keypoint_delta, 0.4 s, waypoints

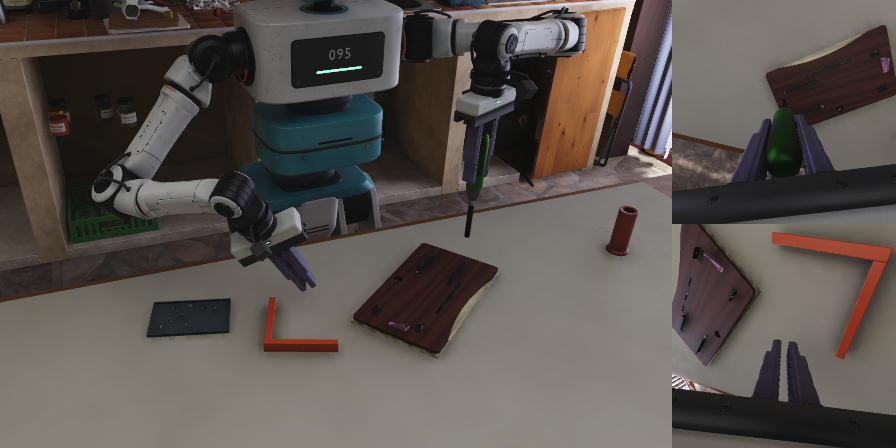R -44 714 964, 45 86 25, -89 46 -1, 9. L 284 545 1101, 0 100 0, -71 0 -70, 32. Base. Camera 774, 1 52 85, 100 -2 0

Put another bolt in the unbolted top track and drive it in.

R450499507492514448493505489 L500499500522500523477500478 B500500500
